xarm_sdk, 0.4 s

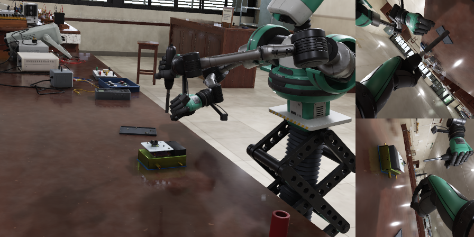R 522 -89 104, 75 -22 -63, 56 73 41, 0, tips 18 40 106, 19 53 108, 7 44 69, -10 41 62, -21 40 56. L 632 0 302, 65 -75 -10, 76 63 19, 0, tips 36 -63 103, 20 -36 70, 5 -35 70, -9 -30 67, -21 -29 65. Base. Camera 1105 1400 540, -37 -89 -26, -93 36 8
right.set_servo_cartesian([521.7, -89.4, 103.9, 147.0, 41.8, 119.1])
right.set_gripper_position(0)
right.move_thumb(17.6, 40.2, 106.1)
right.move_index(18.9, 53.1, 107.7)
right.move_middle(6.5, 43.8, 69.3)
right.move_ring(-9.9, 41.2, 62.0)
right.move_little(-21.2, 39.9, 55.7)
left.set_servo_cartesian([631.7, 0.3, 302.1, 117.8, 77.8, 68.1])
left.set_gripper_position(0)
left.move_thumb(35.6, -63.2, 103.1)
left.move_index(19.8, -36.3, 70.1)
left.move_middle(5.3, -34.9, 69.9)
left.move_ring(-9.1, -30.1, 66.6)
left.move_little(-20.8, -28.7, 65.1)
base.move(0.0, 0.0, 0.0)

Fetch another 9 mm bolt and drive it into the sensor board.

right.set_servo_cartesian([520.8, -52.4, 114.1, 145.8, 51.9, 128.9])
right.move_thumb(17.7, 41.6, 105.0)
right.move_index(19.1, 51.5, 106.6)
right.move_middle(6.4, 44.1, 68.8)
right.move_ring(-9.9, 41.2, 62.2)
right.move_little(-20.9, 39.9, 55.7)
left.set_servo_cartesian([631.4, 0.5, 302.6, 119.3, 77.6, 69.5])
left.move_thumb(34.4, -65.4, 102.1)
left.move_index(21.5, -43.3, 56.1)
left.move_middle(4.8, -44.9, 55.9)
left.move_ring(-9.1, -40.2, 51.6)
left.move_little(-22.0, -40.7, 47.2)
